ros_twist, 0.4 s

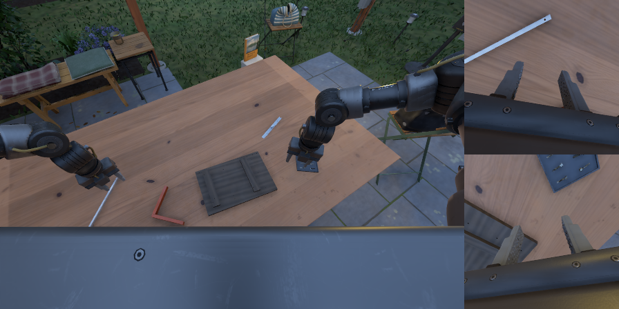R 450 -260 113, 1 -1 -100, -34 -94 1, 59. L 371 463 84, 0 0 -100, 65 -76 0, 54. Base. Head 0 60. Camera 117 0 747, 50 0 -87, 0 -100 0

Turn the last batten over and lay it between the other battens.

right_twist: {linear: {x: 0.000, y: 0.000, z: 0.000}, angular: {x: 0.00, y: 0.00, z: 0.00}}
right_gripper: {position: 0.059}
left_twist: {linear: {x: -0.105, y: 0.192, z: 0.003}, angular: {x: 0.02, y: 0.00, z: 0.20}}
left_gripper: {position: 0.054}
cmd_vel: {linear: {x: 0.000, y: 0.000}, angular: {z: 0.000}}
head: {pan: 0.00, tilt: 0.00}
